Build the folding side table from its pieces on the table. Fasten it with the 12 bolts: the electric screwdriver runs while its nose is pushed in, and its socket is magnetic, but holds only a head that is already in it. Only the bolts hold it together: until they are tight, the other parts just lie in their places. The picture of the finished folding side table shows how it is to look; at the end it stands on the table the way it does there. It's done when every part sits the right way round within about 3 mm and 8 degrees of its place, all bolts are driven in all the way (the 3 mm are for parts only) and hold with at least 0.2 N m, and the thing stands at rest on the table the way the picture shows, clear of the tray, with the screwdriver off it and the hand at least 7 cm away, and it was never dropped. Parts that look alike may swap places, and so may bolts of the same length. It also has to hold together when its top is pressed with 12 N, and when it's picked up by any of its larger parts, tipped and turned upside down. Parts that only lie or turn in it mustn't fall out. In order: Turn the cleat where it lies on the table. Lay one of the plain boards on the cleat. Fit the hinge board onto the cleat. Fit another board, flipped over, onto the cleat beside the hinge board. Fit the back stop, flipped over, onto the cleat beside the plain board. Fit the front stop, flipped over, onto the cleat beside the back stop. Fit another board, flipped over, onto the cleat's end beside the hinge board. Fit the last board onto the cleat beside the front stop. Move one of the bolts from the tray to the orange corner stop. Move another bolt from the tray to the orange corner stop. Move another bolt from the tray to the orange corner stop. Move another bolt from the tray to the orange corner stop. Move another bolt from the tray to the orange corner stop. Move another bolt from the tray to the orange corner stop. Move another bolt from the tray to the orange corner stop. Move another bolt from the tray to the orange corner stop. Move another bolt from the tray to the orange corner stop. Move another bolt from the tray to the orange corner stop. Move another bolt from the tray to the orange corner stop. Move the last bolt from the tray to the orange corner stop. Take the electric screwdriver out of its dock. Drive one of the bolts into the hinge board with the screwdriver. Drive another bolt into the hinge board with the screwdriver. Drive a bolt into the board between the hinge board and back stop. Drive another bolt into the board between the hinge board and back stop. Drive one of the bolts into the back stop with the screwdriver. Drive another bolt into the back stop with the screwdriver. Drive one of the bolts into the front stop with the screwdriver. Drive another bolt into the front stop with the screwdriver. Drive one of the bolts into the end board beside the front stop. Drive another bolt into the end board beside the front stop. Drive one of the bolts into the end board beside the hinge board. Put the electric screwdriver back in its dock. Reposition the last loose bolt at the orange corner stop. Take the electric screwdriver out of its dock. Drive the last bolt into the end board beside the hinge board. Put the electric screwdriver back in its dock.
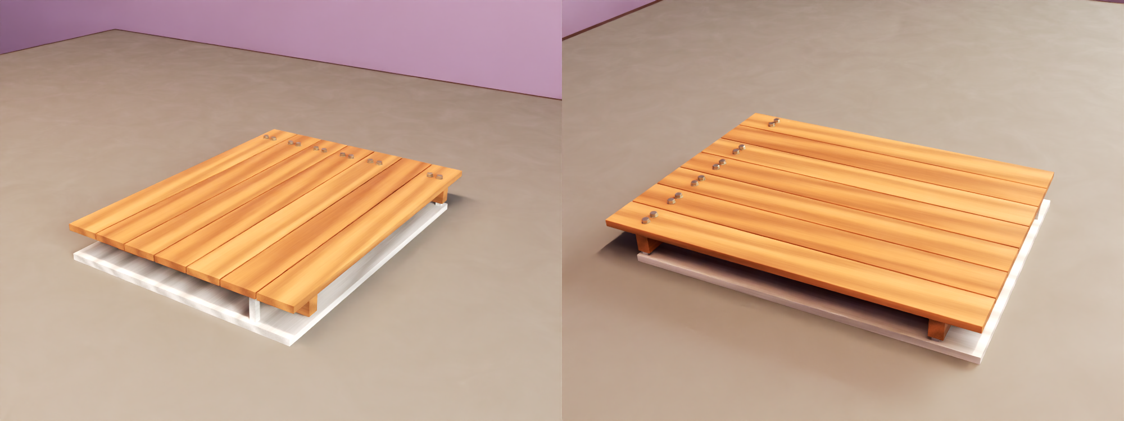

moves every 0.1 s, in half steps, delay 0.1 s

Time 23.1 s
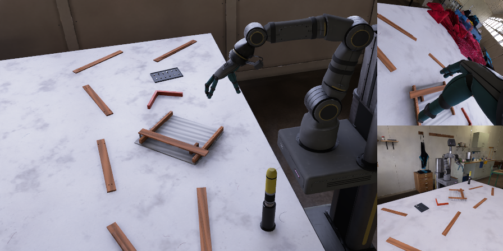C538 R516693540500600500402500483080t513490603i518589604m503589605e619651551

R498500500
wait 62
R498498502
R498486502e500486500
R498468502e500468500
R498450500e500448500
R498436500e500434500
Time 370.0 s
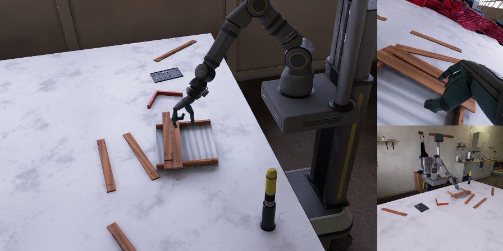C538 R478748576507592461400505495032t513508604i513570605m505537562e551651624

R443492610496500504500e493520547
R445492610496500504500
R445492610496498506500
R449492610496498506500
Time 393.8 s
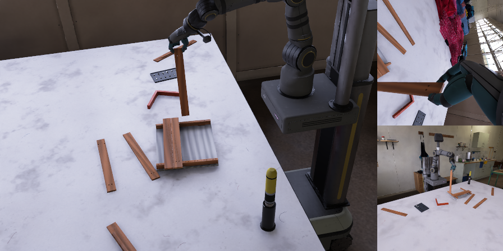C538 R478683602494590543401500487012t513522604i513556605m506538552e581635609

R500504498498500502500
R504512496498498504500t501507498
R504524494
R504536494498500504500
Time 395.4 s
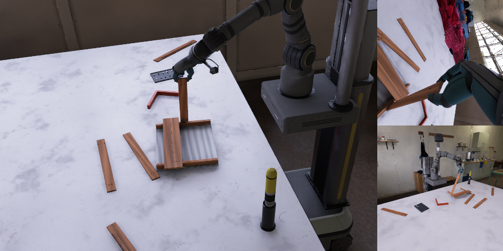C538 R481697568492591542401498486012t513522604i513556605m506538552e575638600

R517570397
R517576401496498500500
R514582407
R510588415496498498500
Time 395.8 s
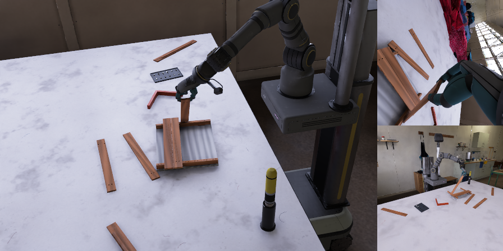C538 R484709550492591540401498485012t513522604i513556605m506538552e569644589

R507596423
R507602431498498498500
R506608439498498498500
R506610445
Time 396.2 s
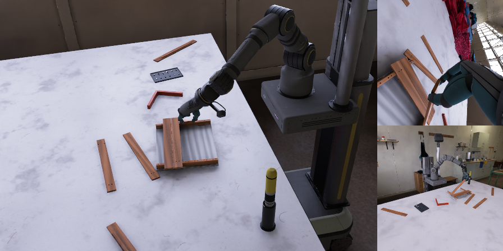C538 R485723539492592539401499485012t513522604i513556605m506538552e566650582

R505612456496498498500
R504610464
R502598474t500507499
R501584480
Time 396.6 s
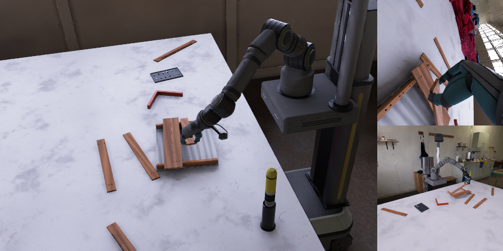C538 R486742532493592538401499484012t513521604i513556605m506538552e561661572

R501570486
R501562492498500498500t500508498
R502550498
R502540500
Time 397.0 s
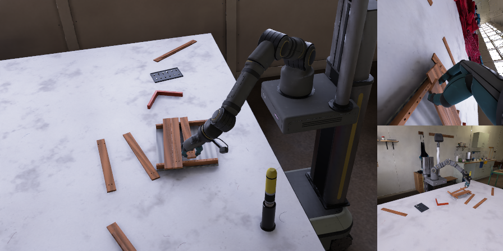C538 R486751529493592538401500484012t513522604i512556605m506538552e560666569

R500524502
hold
hold
hold
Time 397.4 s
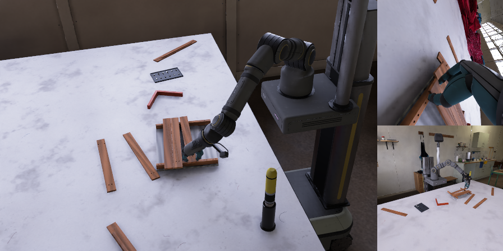C538 R486756529494593537401500484012t513522604i512556605m506538552e559668568

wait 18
R498502500
R498504500
R498510500
R496512500
R498514500
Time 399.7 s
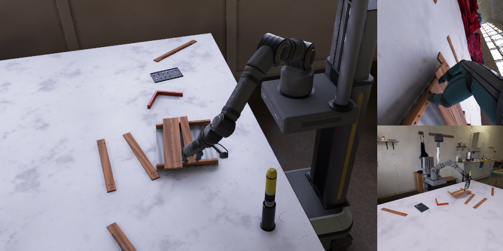C538 R486756529494593537401500484012t513522604i512556605m506538552e559669568

R498514500
R500510500
R500508502
hold
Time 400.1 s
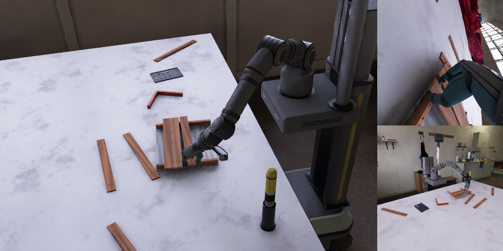C538 R486758529494593537401500484012t513522604i512556605m506538552e559670567

hold
hold
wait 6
Rt500505499i501494498
Rt500501500i500498500
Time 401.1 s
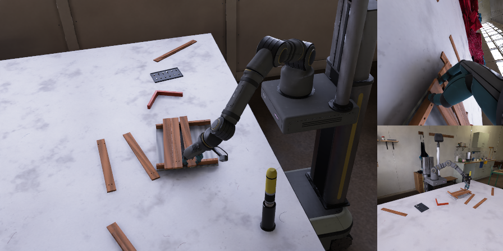C538 R486759529494593537401500484012t513522604i512556605m506538552e559671567

Rt500499500i500501500
Rt500499500i500501500
Rt500498500i500502500
Rt500498500i500502500
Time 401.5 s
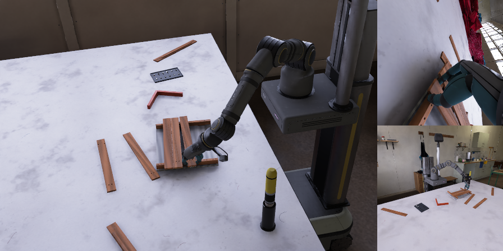C538 R486759529494593537401500484015t513520604i512557605m506538552e559671567

Rt500495500i500506500m500499502
Rt500496500m500499505
Rt500498500m500500506
Rm500500505
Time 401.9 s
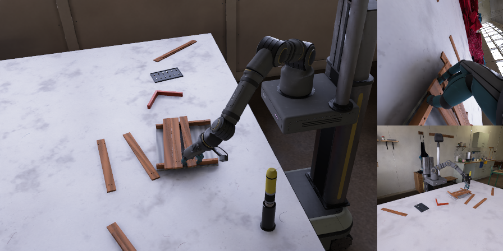C538 R486759529494593537401500484021t513516604i512562606m506537554e559671567

Rm500500505
hold
hold
Rm500500501
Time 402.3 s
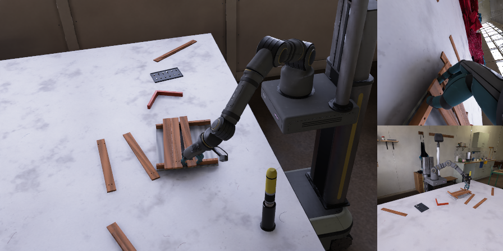C538 R486759529494593537401500484022t513516604i512564606m506537561e559671567

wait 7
R498490502
R498480502498502500500t500497500i500503500
R499474510490502501500t500492500i500507500
R499474516478502503500t500493500
R496478526466502504500
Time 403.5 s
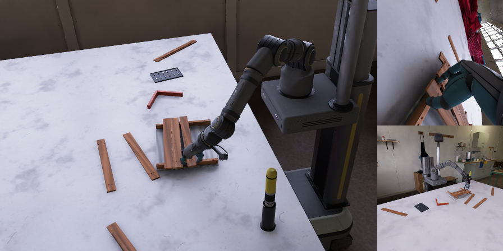C538 R486757529494593536401500484026t513513604i512567606m506537562e559669567

R494482532458502507500
R492486537452502505500
R495490538450502505500
R497494540450502505500
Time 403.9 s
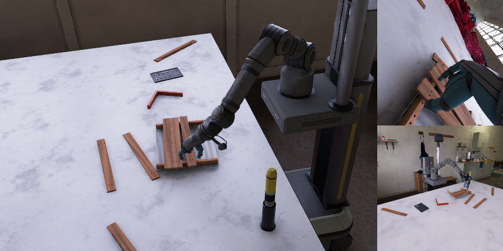C538 R485754533490598515401492486032t513508604i512570606m506537562e563660572

R499502544450504503500
R501502542454504501500e610556406
R500496534456502503500
R497494518468502504500
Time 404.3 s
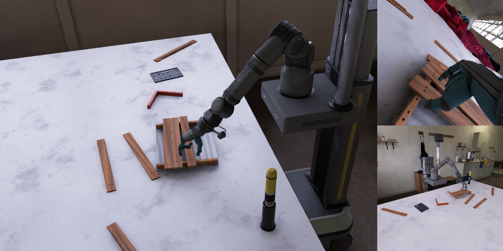C538 R484755538488599492401488490032t513508604i512570605m506537562e572661566

R493502509478500507500
R490512503
R488518501
R484512501
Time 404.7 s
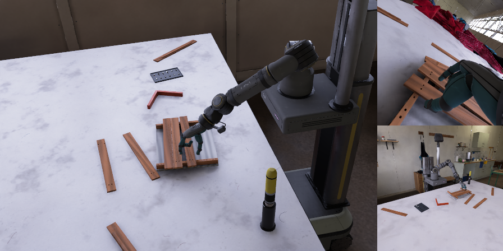C538 R484756540486597478402484492032t513508604i512570605m506537562e581673555

R480506501
R478502501
R478500501
R482500499
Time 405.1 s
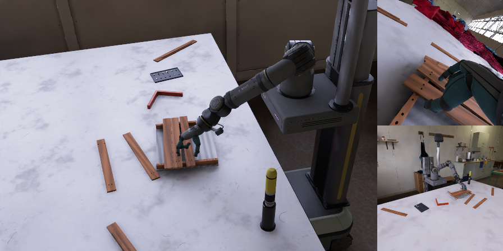C538 R482757540486596478402484492032t513508604i512570605m506537562e579674555

R488500501
hold
hold
hold
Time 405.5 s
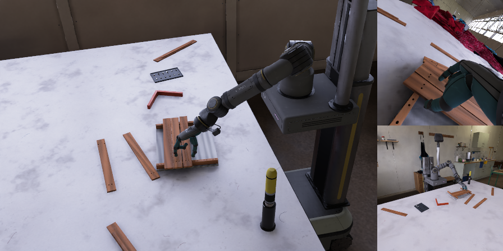C538 R479757539486596478402484492033t513508604i512570605m506537562e577674556

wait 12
R502498502
R506496502
R509492513504500500500
R506490530508502499500
R502490558516502501500e506486504
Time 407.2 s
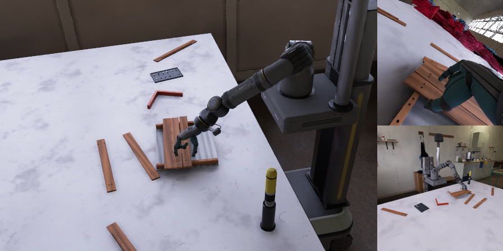C538 R480757540486596478402484492033t513508604i512570605m506537562e578674556

R498492582522504500500
R495494601528504502500e502494502
R491494609532506502500
R492498613534506502500e498504498
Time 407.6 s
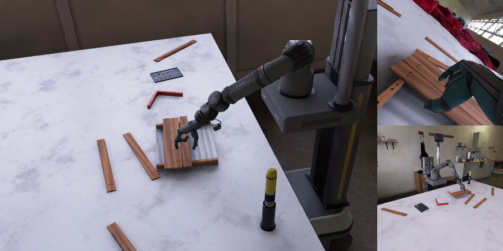C538 R480756550485598488402484492033t513508604i512570605m506537562e578671557

R490500615534506502500
R492502615534506504500
R494500615534506504500
R494498615534504504500e495528490
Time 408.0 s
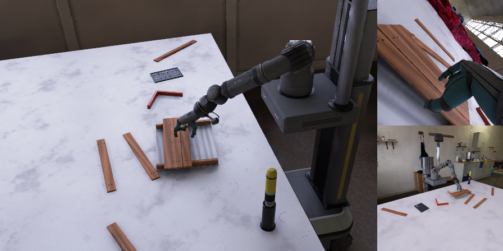C538 R479756570483598508402484492033t513508604i512570605m506537562e577674556

R492498615534506502500
R492500613532506502500e487542489
R492500611532506502500
R492504591526504502500
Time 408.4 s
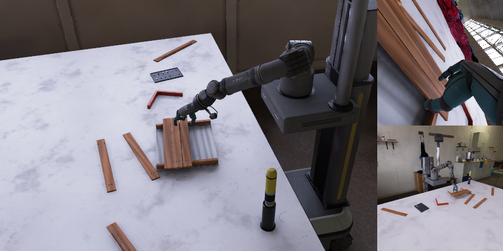C538 R478755586483595524402484492033t513508604i512570605m506537562e576677555

R492510563518502503500
R488512535510502501500
R485510515
R484506507
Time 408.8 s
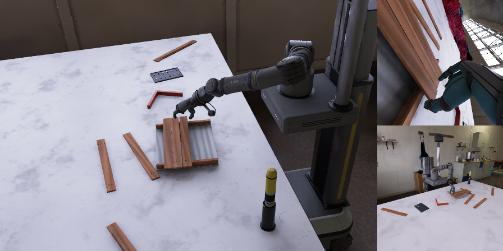C538 R477756598482592535402484492033t513508604i512570605m506537562e574684554

R486502503
hold
R494500500
hold
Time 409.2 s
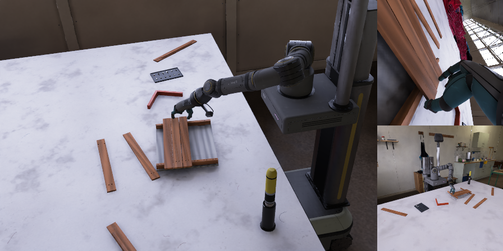C538 R475757599482591536402484492033t513508604i512570605m506537562e571684554

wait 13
Rt501500500
hold
hold
R500498502
R504496502t500501500
R504488502
R504478500e508484501
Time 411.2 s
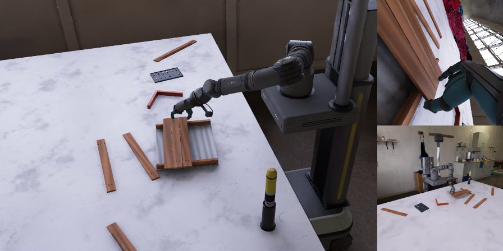C538 R475757599482591536402484492033t513508604i512570605m506537562e571684554

R489474493
R470480478
R460490473
R464502474
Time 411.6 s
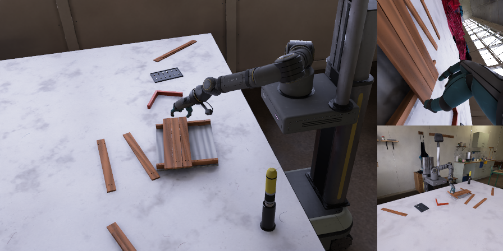C538 R473754597483592536402484492032t513508604i512570605m506537562e570679557

R477506484
hold
hold
hold
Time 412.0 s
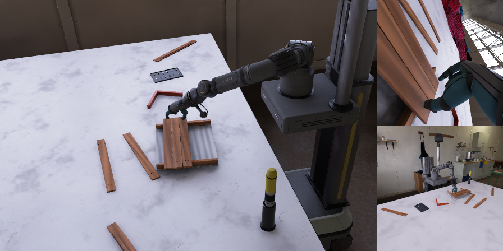C538 R469755594482591536402484492032t513508604i512570605m506537562e568677558

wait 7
R500502502
hold
hold
R498502502
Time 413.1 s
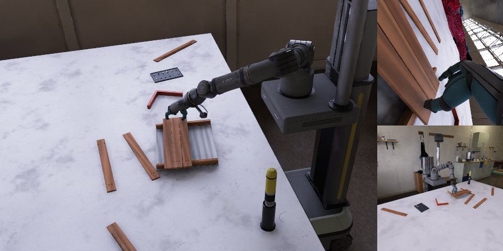C538 R469755594482592536402484492032t513508604i512570605m506537562e568678558

R498502502
R498504502
hold
hold
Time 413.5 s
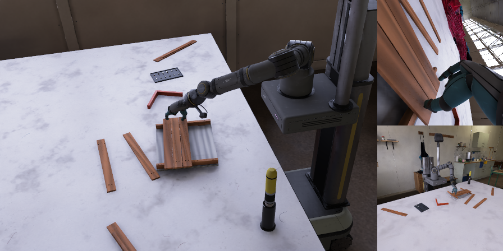C538 R469755594482592536402484492032t513508604i512570605m506537562e567678558

R500502502
Rt499500500
hold
hold
Rt500499500
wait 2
Rt500498500e480454529
hold
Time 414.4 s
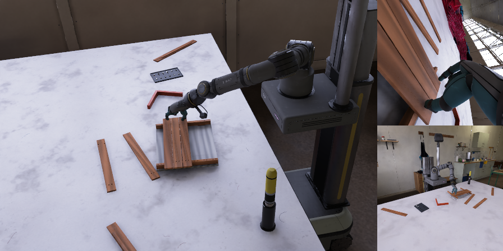C538 R469756594482592536402484492032t512509604i512570605m506537562e567678558

hold
R500502502t501498501
hold
hold
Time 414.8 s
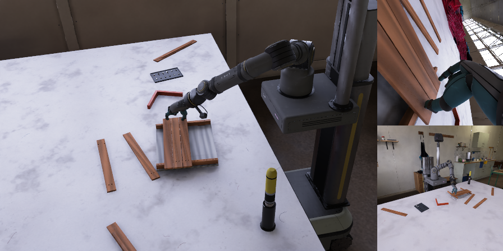C538 R469756594483591536402484492032t512509605i512570605m506537562e565672562

Rt502498500
hold
Rt502497500
hold
hold
Rt503497500
hold
Rt503496499
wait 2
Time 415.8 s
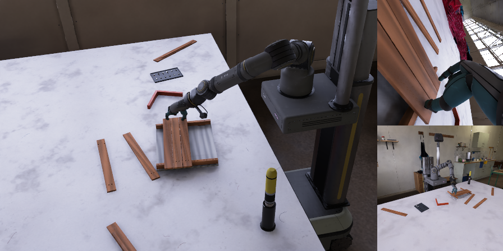C538 R469756594483591536402484492032t512508604i512570605m506537562e565672562

Rt503496500
hold
hold
hold
Rt503497501
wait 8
Rt504497500
hold
hold
hold
hold
hold
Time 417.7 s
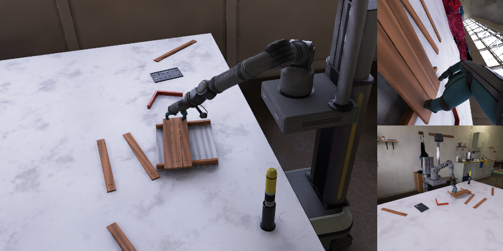C538 R469755594483591537402484492032t513508605i512570605m506537562e565672562

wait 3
R500500500
R500494500t503496500
R500482500
R498464500
R498454502t499501500
R498454502t498503500
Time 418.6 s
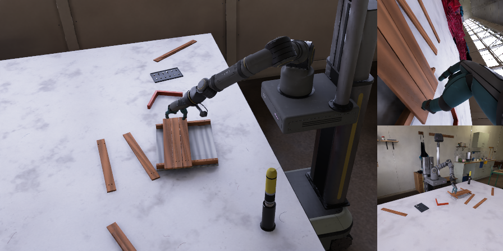C538 R469753594483592536402484492036t515505605i512570605m506537562e565669563

R500466502
R500480502t498502500
R500490502t499501500
hold
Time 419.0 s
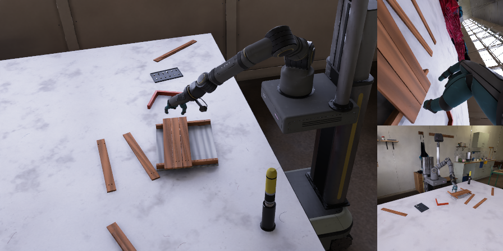C538 R469747594482591536402484492033t513508605i512570605m506537562e565662568

hold
hold
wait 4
B501503500
B503510500
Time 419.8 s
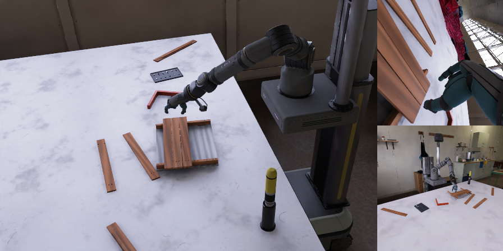C538 R469747594482592536402484492033t513508605i512570605m506537562e565662568

B507521500
B510531500
B513540500
B515548500
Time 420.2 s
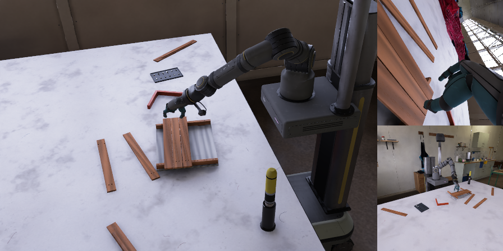C538 R468747585482592536402484492033t513508605i512570605m506537562e564662561

B518556500
B520562500
B522566500
B523569500
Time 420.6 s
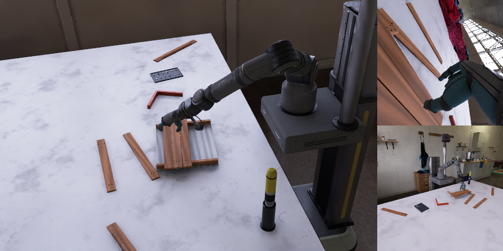C538 R464747558482592536402484492033t513508605i512570605m506537562e560662532

B523571500
B523571500
B522569500
B521565500
